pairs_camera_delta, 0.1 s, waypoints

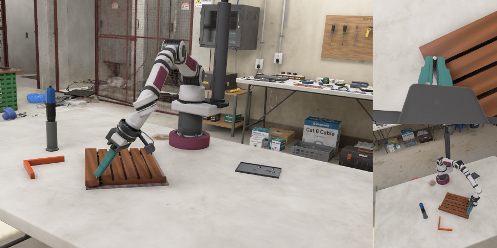R -254 140 1142, -58 78 23, 25 -10 96, 6. Camera 468, 5 -97 -24

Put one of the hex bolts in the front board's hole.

position x=-1 y=+1 z=+1 rotation rx=+0.0 ry=+0.1 rz=-0.1 grip=-6
